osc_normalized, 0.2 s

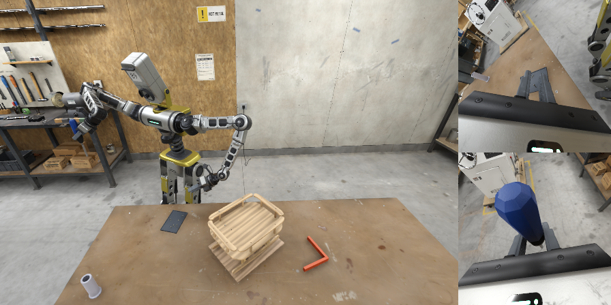R 403 -305 438, 43 -67 -61, -84 -54 0, 32. L 209 309 156, 48 -73 -48, -73 -3 -69, 17. Base. Camera 880 1003 944, -72 -47 -51, -52 85 -4

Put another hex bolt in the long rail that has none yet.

[0.000, 0.000, 0.000, 0.000, 0.000, 0.000, 0.60, 0.035, -0.056, -0.078, -0.102, 0.208, 0.298, 0.69, 0.000, 0.000, 0.000]
